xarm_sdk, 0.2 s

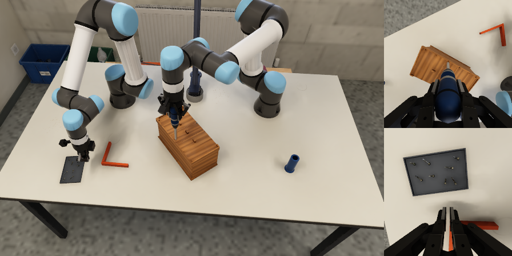R 515 -475 77, 1 -9 -100, -100 -1 -1, 7. L 450 -52 347, 1 -1 -100, -37 -93 0, 34. Camera 1195 72 1197, -62 -5 -78, -8 100 0
right.set_servo_cartesian([515.4, -474.5, 76.5, -179.6, -5.4, -89.4])
right.set_gripper_position(67)
left.set_servo_cartesian([450.2, -52.3, 347.5, 179.9, -0.9, -22.0])
left.set_gripper_position(335)

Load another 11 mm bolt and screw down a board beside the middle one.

right.set_servo_cartesian([520.1, -507.5, 59.4, -179.3, -13.9, -92.5])
right.set_gripper_position(84)
left.set_servo_cartesian([450.0, -52.8, 347.8, 179.9, -0.8, -22.1])
left.set_gripper_position(239)
